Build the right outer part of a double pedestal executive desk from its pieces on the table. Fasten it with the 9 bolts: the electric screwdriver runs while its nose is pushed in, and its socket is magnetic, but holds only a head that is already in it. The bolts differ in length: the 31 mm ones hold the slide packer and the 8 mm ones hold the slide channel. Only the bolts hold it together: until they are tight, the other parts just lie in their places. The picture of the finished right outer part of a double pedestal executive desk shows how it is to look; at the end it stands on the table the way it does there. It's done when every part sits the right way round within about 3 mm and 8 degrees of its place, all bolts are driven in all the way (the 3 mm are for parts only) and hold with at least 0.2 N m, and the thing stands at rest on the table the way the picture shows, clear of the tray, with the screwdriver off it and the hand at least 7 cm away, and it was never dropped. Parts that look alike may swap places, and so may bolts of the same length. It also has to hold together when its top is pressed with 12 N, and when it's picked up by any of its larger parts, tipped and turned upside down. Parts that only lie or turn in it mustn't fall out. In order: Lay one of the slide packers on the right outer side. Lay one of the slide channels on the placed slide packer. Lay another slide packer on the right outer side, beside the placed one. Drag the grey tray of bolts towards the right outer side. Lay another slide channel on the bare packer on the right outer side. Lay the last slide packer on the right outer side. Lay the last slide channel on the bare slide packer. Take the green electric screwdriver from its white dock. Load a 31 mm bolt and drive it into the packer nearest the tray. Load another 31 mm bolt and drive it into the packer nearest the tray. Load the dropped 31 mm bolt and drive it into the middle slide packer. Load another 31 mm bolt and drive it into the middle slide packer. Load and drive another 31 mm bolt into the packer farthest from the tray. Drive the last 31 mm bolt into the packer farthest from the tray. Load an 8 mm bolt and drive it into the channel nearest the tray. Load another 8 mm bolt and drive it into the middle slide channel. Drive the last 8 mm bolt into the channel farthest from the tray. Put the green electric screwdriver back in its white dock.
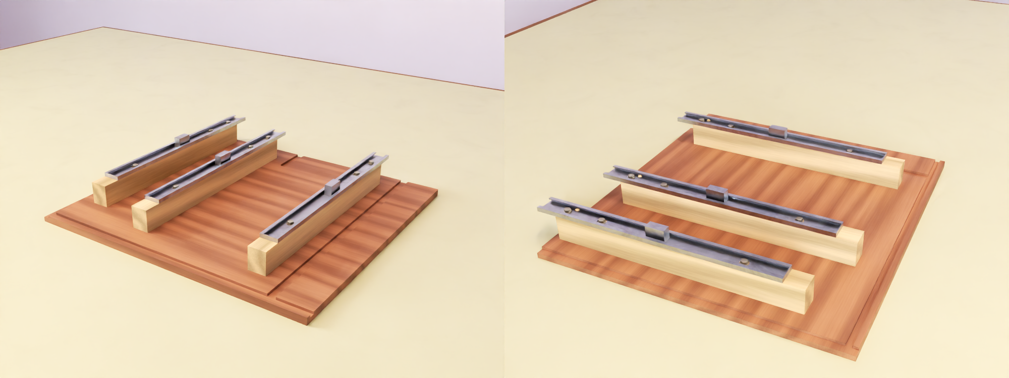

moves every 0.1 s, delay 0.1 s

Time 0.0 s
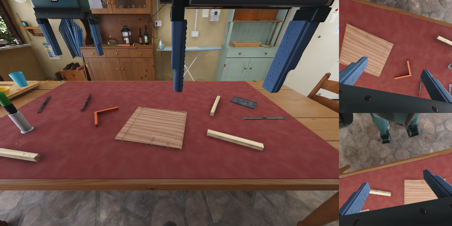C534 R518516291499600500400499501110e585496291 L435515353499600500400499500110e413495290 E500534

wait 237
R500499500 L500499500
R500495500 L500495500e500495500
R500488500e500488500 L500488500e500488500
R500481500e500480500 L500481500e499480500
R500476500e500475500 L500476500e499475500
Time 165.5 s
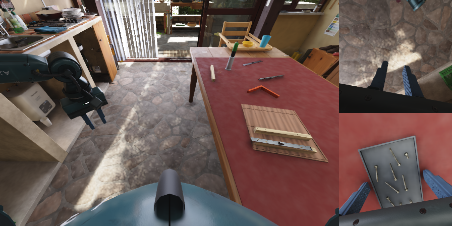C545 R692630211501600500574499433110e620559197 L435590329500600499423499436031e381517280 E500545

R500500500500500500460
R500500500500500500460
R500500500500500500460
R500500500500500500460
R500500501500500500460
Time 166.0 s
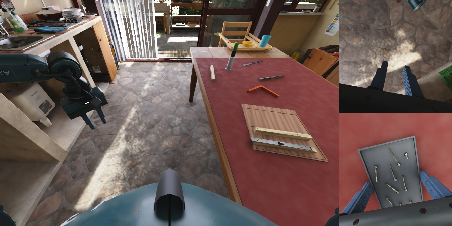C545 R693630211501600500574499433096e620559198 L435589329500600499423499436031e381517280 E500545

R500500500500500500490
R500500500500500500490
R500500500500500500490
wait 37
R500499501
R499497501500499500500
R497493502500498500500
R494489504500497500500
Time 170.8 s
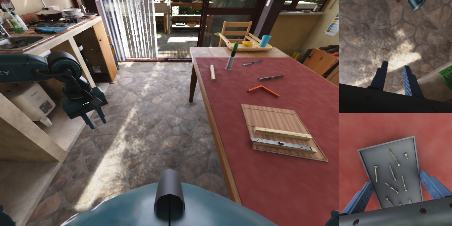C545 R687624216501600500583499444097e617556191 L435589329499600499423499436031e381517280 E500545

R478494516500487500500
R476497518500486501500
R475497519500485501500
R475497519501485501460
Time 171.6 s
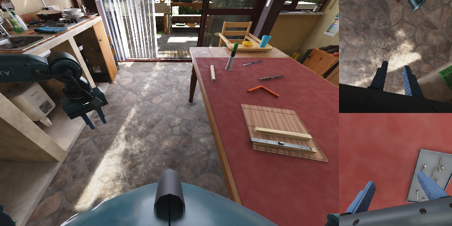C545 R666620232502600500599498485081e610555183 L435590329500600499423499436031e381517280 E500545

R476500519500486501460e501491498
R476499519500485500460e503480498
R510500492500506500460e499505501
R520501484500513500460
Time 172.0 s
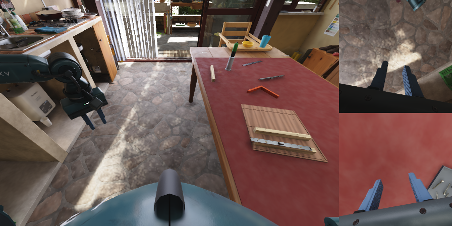C545 R661620236502600499600498496045e611553182 L435590329500600499423499436031e382517280 E500545

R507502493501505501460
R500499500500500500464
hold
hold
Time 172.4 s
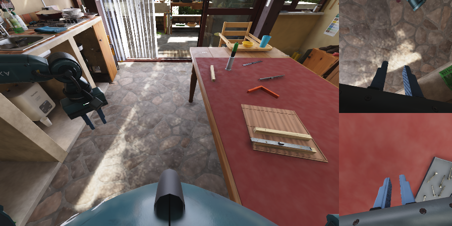C545 R663620235501600500600499491009e610555183 L435590329500600499423499436031e381517280 E500545

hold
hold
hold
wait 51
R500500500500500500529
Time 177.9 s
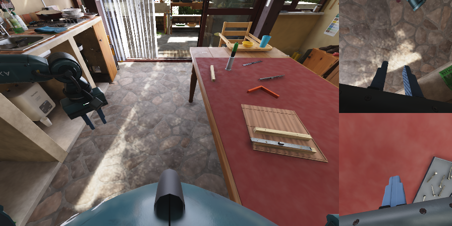C545 R663620235501600500600499491000e610555183 L435590329500600499423499436031e381517280 E500545

R501500499500501500500
R503500498500502500538
R506501496500503500500
R509501493500505500535
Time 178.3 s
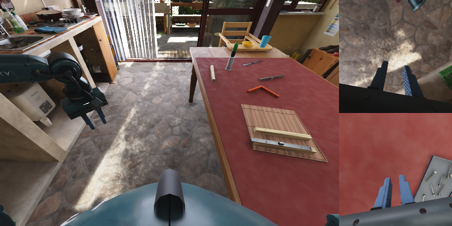C545 R664620234501600500599499488025e610555183 L435590329500600499423499436031e381517280 E500545

R512501490500508500500
R515501488500510500531
R517502487500510500500
R517502486500510500526e503504504
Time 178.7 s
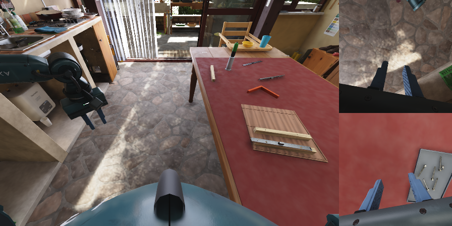C545 R670621229501600500597499475061e611554184 L435590329500600499423499436031e381517280 E500545

R517501486500511500500
R518501486500511500522
R518501486500510499500
R518502486500511499517
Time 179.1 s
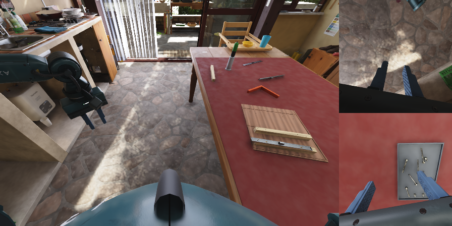C545 R678621222501600500591499459092e613555186 L435589329500600499423499436031e381517280 E500545

R517502487500510500500
R516503488499509500508
R512503490499508500500
R509504492500506500500e503505505
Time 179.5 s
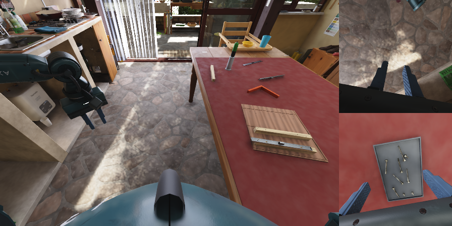C545 R685622217500600499584499446109e616555190 L435589329500600499423499436031e381517280 E500545

R506503495500503499500
R503502498500501499500
R501501499
hold
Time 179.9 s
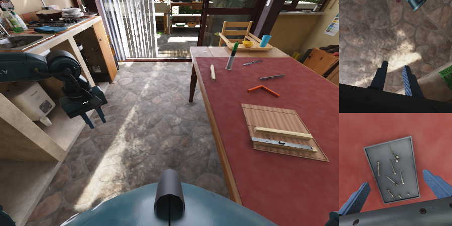C545 R687623215501600500583499444109e617555191 L435589329500600499423499436031e381517280 E500545

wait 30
R500501500
R500506501
R500512501
R500513501
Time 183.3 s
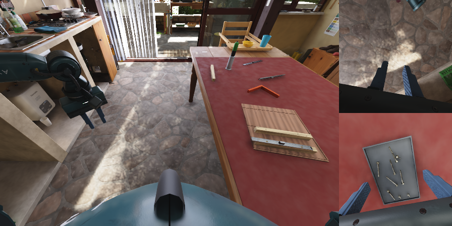C545 R687625215501600500583499444109e617556191 L435589329500600499423499436031e381517280 E500545

R500511501
R500507501
hold
hold
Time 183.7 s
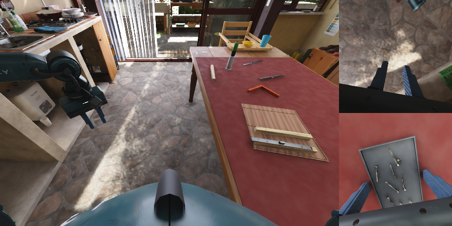C545 R686629216501600500583499444109e617558192 L435589329500600499423499436031e381517280 E500545

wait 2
R500501499
R500502499
R500502499
hold
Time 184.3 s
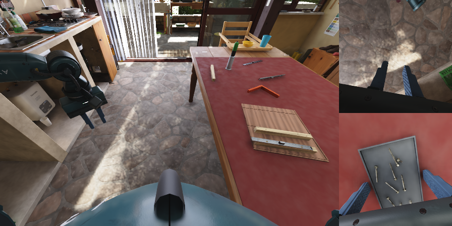C545 R687629216501600500583499444109e617558192 L435589329500600499423499436031e381517280 E500545

R500502500
R500502500500501500460
R500502499500501500460
R500501500500500500460
R501501500499500499460
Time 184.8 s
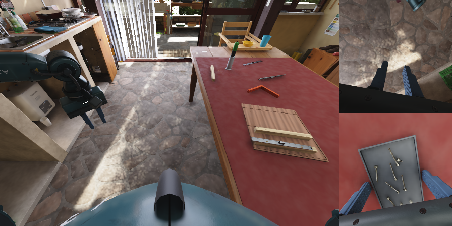C545 R686629216500600500583500444098e617558192 L435589329500600499423499436031e381517280 E500545

R500501500499500499460
R500501500500500499490
R500502500500500499490
R500501500499500499490
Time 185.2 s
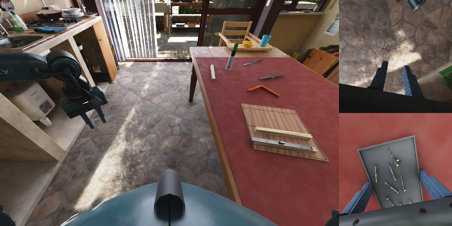C545 R686629216500600500583500444096e617558192 L435589329500600499423499436031e381517280 E500545

hold
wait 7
Re512458503
hold
hold
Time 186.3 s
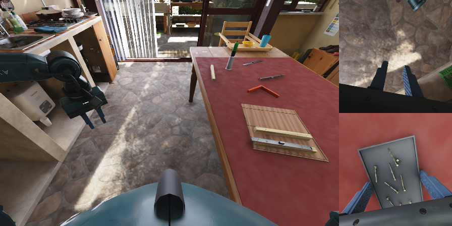C545 R687631216501600500583499444096e620549193 L435590329500600499423499436031e381517281 E500545

hold
hold
hold
hold
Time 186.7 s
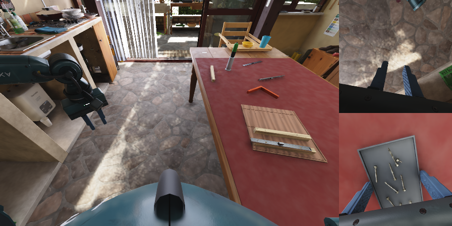C545 R686631216500600500583500444096e620549193 L435590329500600499423499436031e381517281 E500545

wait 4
R501501500
hold
hold
hold
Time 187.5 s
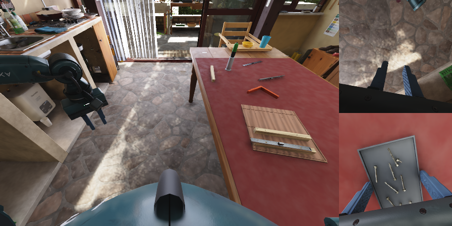C545 R687631216500600500583500444096e620549193 L435590329500600499423499436031e381517281 E500545

hold
hold
hold
hold
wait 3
